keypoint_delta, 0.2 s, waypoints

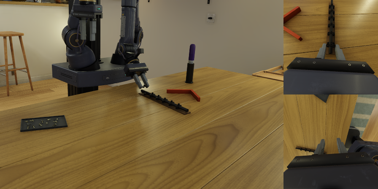R -204 116 1076, 0 100 -1, -83 0 56, 38. L 26 353 1269, 42 65 -63, -82 -2 -57, 29. Base. Camera 397, 1 30 95, 100 -5 0

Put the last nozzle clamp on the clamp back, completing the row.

R500500500500500500500500500 L504504494504500502496500497 B500500500
